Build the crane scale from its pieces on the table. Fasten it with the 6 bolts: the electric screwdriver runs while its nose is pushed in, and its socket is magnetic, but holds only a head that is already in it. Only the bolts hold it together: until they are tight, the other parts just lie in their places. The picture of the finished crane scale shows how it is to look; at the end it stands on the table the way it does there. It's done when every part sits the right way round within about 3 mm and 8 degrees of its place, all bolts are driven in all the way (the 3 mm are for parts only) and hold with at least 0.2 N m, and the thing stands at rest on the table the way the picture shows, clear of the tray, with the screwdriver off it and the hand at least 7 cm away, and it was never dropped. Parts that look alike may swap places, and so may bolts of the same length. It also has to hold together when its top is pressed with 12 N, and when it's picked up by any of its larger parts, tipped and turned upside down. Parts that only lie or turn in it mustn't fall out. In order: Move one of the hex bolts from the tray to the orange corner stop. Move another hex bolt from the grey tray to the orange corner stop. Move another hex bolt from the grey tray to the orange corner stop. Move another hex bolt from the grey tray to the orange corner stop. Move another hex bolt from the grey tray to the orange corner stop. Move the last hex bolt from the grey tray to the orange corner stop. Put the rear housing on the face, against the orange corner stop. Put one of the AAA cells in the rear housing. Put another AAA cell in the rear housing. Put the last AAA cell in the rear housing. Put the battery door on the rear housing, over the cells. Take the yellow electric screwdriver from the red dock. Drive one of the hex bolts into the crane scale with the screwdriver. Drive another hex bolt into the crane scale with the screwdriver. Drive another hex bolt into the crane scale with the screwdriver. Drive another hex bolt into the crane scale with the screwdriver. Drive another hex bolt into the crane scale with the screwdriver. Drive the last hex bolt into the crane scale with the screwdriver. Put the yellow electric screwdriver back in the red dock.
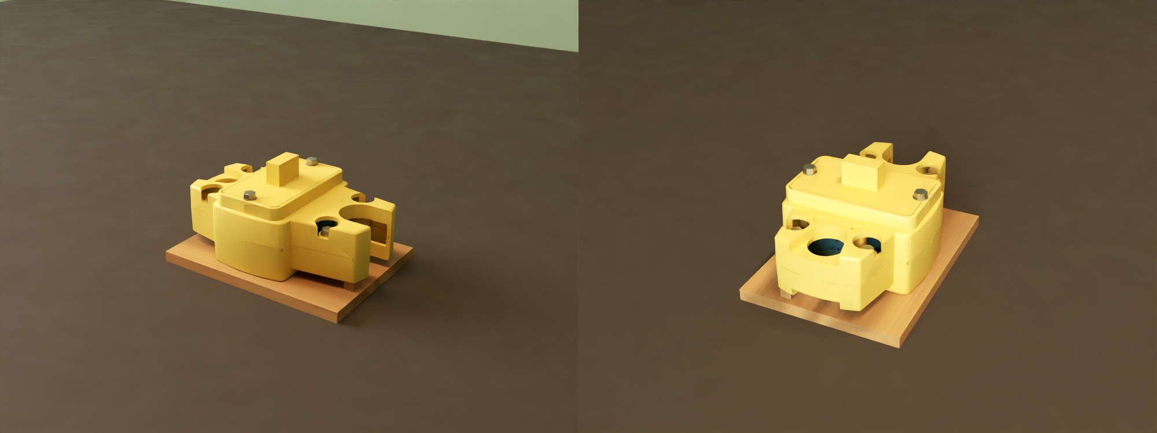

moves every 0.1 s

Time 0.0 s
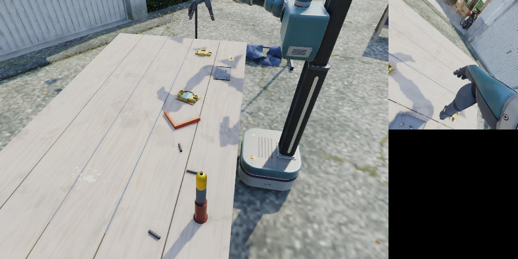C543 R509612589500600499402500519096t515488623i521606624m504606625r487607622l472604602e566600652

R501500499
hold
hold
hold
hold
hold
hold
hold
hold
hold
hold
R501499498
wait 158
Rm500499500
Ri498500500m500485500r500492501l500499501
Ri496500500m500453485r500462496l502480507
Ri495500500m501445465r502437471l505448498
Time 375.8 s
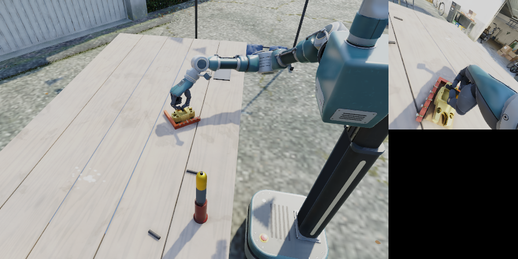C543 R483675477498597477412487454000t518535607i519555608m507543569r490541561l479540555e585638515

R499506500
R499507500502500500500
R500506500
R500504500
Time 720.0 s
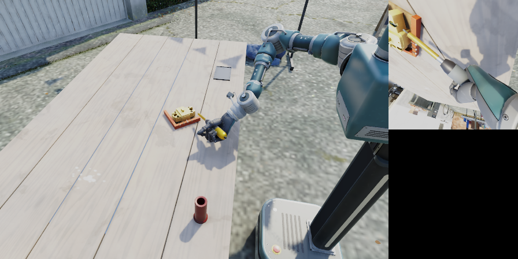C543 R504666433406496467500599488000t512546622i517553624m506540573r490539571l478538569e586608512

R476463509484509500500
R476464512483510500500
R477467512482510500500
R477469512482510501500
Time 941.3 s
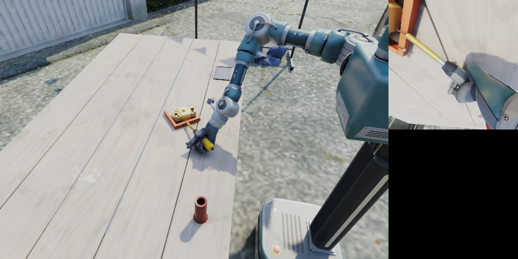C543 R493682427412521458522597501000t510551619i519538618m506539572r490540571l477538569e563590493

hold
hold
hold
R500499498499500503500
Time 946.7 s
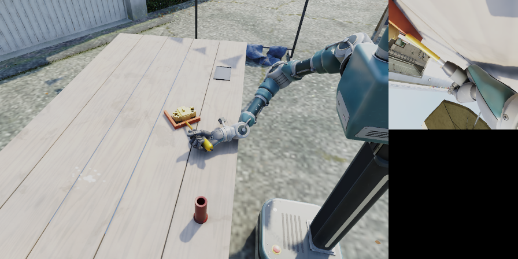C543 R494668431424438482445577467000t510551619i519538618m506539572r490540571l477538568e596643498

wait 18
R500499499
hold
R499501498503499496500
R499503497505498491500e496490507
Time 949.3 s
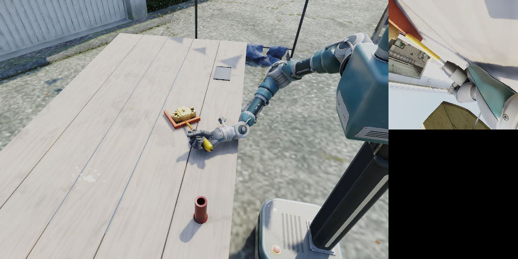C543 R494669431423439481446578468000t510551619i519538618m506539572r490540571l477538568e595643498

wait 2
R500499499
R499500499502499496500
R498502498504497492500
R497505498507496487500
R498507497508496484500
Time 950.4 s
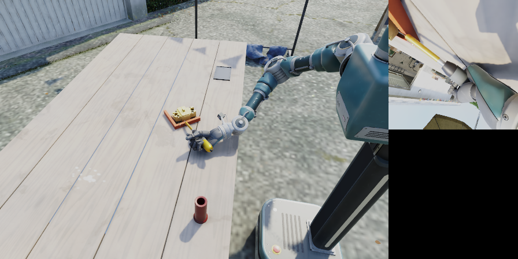C543 R493672429416452474458587473000t510551619i519538618m506539572r490540571l477538568e594639500

hold
hold
hold
R500501500502499496500
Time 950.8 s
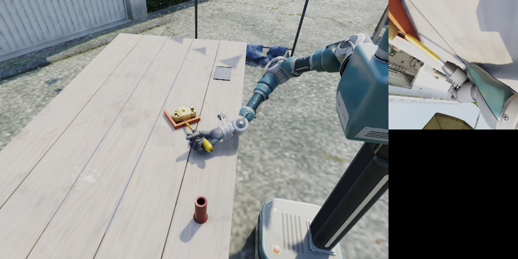C543 R493671429416451474458587472000t510551619i519538618m506539572r490540571l477538568e594639500

R499502499504498491500
R501498499499500502500e501502499
hold
hold
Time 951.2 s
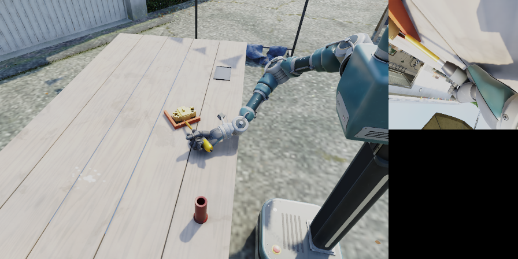C543 R493671429417451474457586473000t510551619i519538618m506539572r490540571l477538568e594639500

R501499499
hold
R501501498500500497500
R501503498502499492500
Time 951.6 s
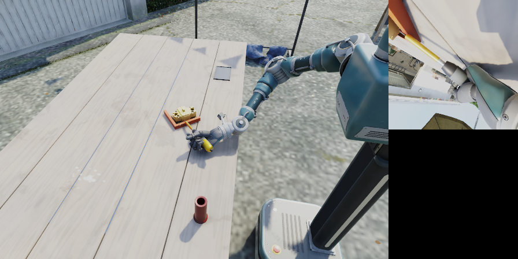C543 R493672429416453473459587474000t510551619i519538618m506539572r490540571l477538568e594639501

R501499499500500501500
hold
hold
hold
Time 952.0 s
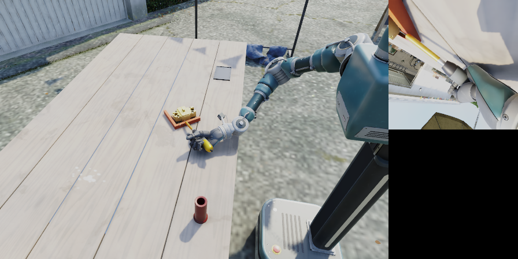C543 R493671429417451474457586473000t510551619i519538618m506539572r490540571l477538568e595640500

hold
R500499499500500499500
R499500499501499494500
R499501499503498489500
R499502499505497487500
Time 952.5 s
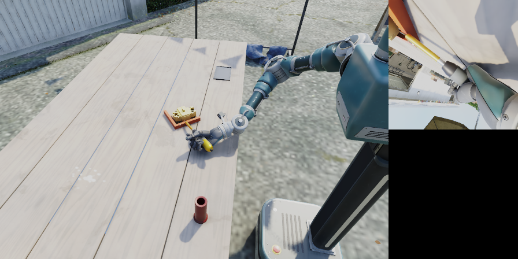C543 R492672429414457472463589474000t510551619i519538618m506539572r490540571l477538568e593637502

R500504499506497488500
R500503499504498491500
R500502499503498493500
R501502497503498493500
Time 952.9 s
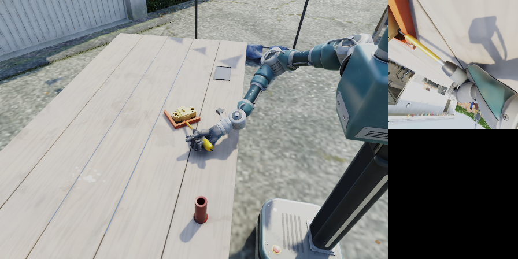C543 R492674428410470467476595479000t510551619i519538618m506539572r490540571l477538568e588629504

R501503496505498491500
R501504495506498488500
R501502494507497487500
R502501494507497487500
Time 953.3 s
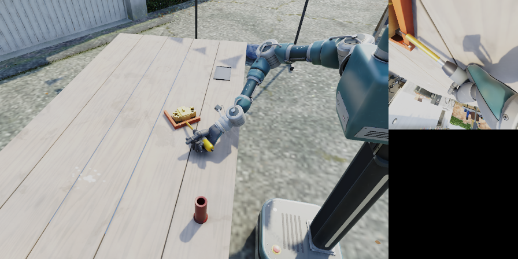C543 R492676427408485463490599486000t510551619i519538618m506539572r490540571l478538568e581619504

R503500494507498489500
R503499495505499491500
R503498496503499494500
R502498498502499496500
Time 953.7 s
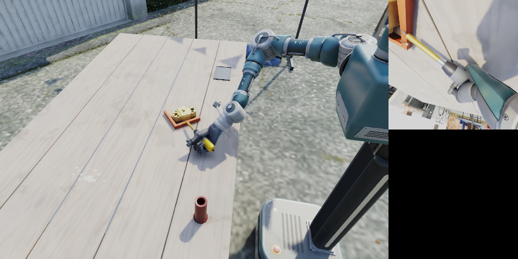C543 R493677425408499460502600493000t510551619i519538618m506539572r490540571l478538568e574609502

hold
hold
hold
hold
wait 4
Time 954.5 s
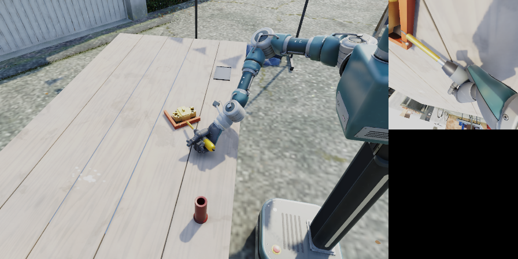C543 R493677425408500460503600494000t510551619i519538618m506539572r490540571l478538568e574608502

hold
hold
hold
hold
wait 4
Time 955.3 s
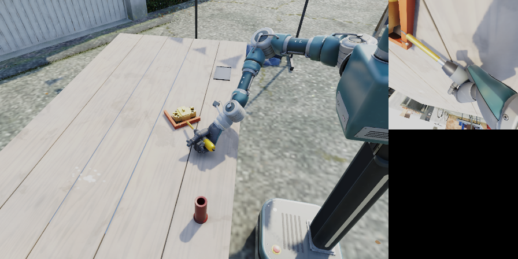C543 R493677425408500460503600493000t510551619i519538618m506539572r490540571l478538568e574608502

hold
hold
hold
hold
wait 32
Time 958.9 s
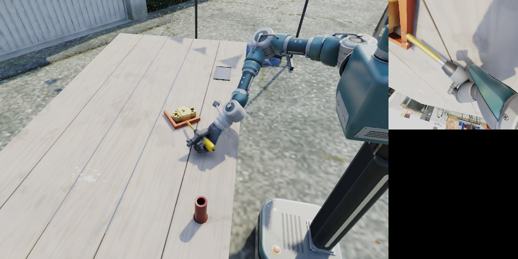C543 R493677425408500460503600493000t510551619i519538618m506539572r490540571l478538568e574608502

hold
R501496498
R501492498500501499500
R498484499497502499500
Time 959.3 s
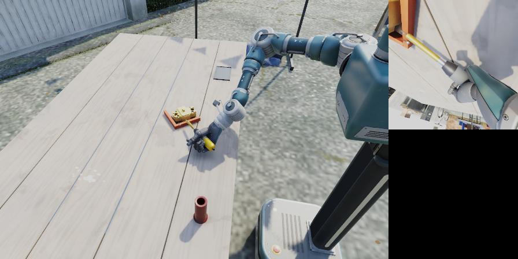C543 R493675425408501460504600493000t510551619i519538618m506539572r490540571l478538568e573607502

R494477502494504500500
R491469504490506500500
R490466506487508500500
R489465508485509500500
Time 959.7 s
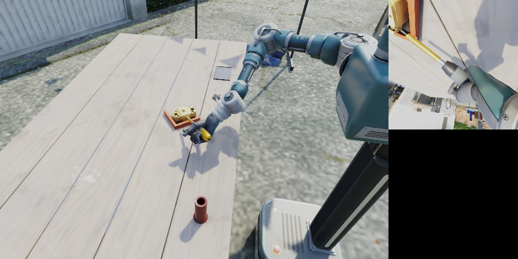C543 R489663428405495469502597477000t510551619i519538618m506539572r490540571l478538568e576604505

R489466510484510501500
R489467512483510501500
R489468514483510501500
R490469517483510500500
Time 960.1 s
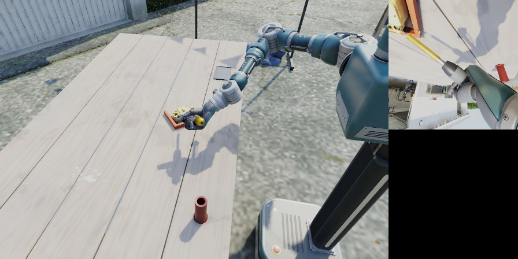C543 R484650434402488485496589455000t510551619i519538618m506539572r490540571l478538568e581605509

R491471518483510500500
R491474520483510501500
R490475521484510501500
R491478521484510501500
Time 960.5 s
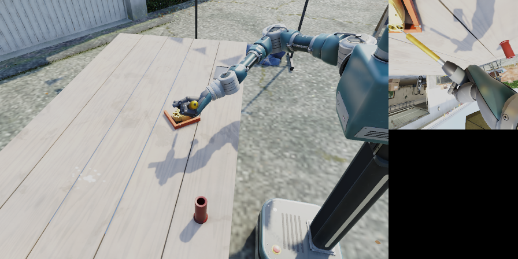C543 R480639443401485502487576436000t510551619i519538618m506539572r490540571l478538568e586607512

R492478522483510501500
R494482523483510500500
R494483525483510500500
R494487526483510500500
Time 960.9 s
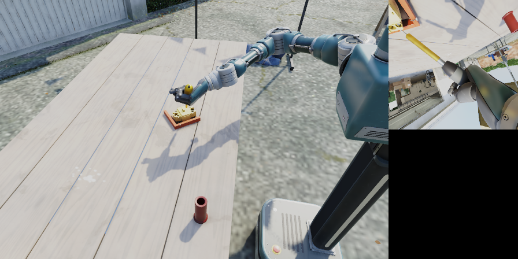C543 R477633454403487519477559422000t510551619i519538618m506539572r490540571l478538568e591610514

R494489526483510501500
R496492526484510501500
R497494527484510501500
R497496527483510500500
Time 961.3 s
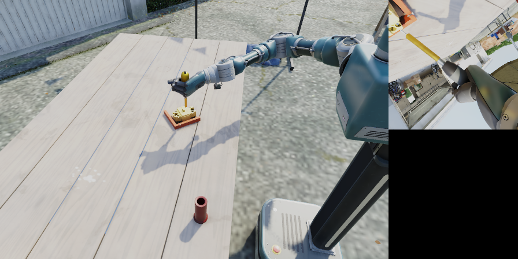C543 R475630466407492535465539415000t510551619i519538618m506539572r490540571l478538568e596616515

R498497527483510500500
R499500527483510501500
R501503527484510501500
R502507523485509500500e510514498
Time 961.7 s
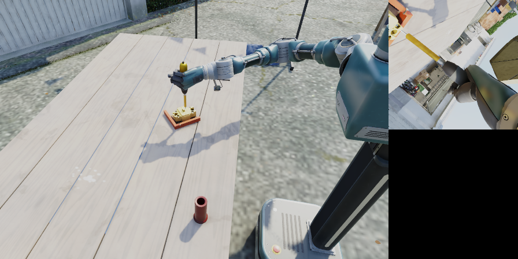C543 R475631478412501548453518414000t510551619i519538618m506539572r490540571l478538568e600622514

R503508518488507500500
R502512511493505500500
R502513505496503500500
R501511500
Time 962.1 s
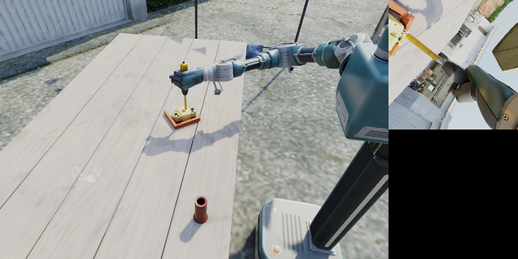C543 R476637483415506553448510415000t510551619i519538618m506539572r490540571l478538568e603627513

R501507499
R501504499
R501501499
hold
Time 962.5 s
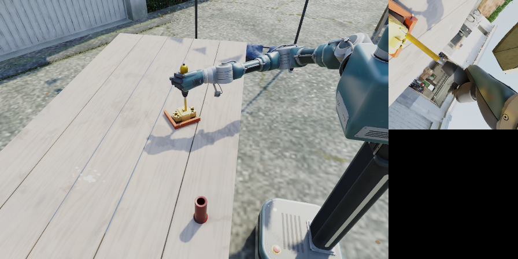C543 R476638483415506553448510415000t510551619i519538618m506539572r490540571l478538568e603629512

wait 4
R501499499499500500500
hold
hold
hold
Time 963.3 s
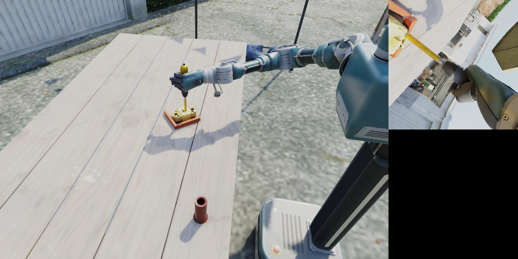C543 R476639483415506553447509415000t510551619i519538618m506539572r490540571l478538568e604630512

R501498498
hold
hold
hold
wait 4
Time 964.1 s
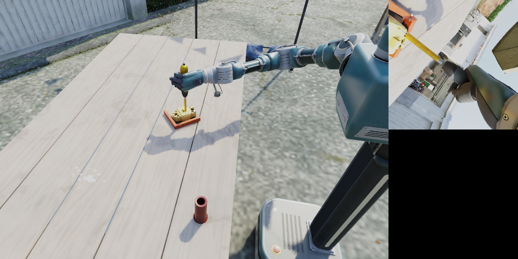C543 R476638483415506553447509415000t510551619i519538618m506539572r490540571l478538568e603630512

hold
hold
hold
hold
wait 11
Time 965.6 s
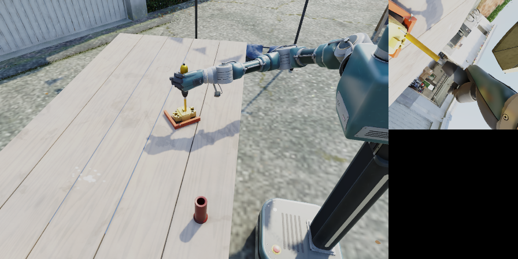C543 R476638483415506553447509415000t510551619i519538618m506539572r490540571l478538568e603630512

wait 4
R501499498
hold
R501500498
hold
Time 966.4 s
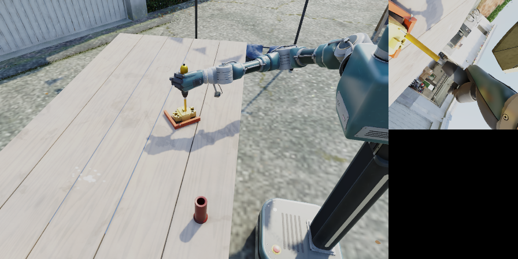C543 R476639482415506553447509415000t510551619i519538618m506539572r490540571l478538568e603630512

R501501498
R501501499
R501502499
hold
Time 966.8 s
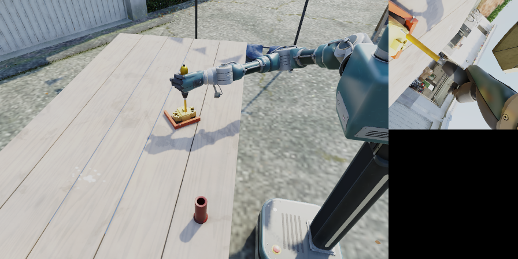C543 R476640482415506553447509415000t510551619i519538618m506539572r490540571l478538568e604630511

R501501499
hold
hold
hold
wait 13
